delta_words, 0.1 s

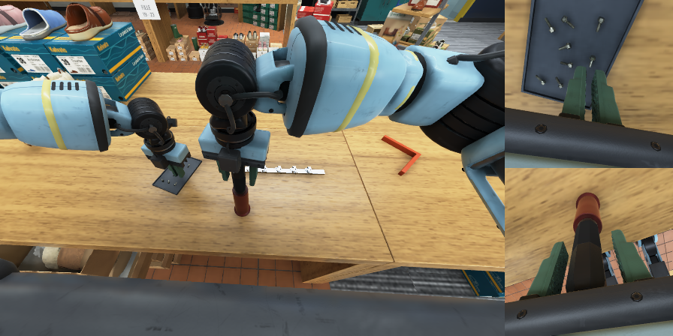R -29 311 211, 0 100 0, 98 0 -22, 49. L -236 448 321, -1 100 0, 96 1 -28, 8. Base. Camera 1242, 0 80 60, 100 0 0

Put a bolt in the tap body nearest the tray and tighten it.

R away 1 tipaway 0 close 40 L right 0 open 1 B500500500
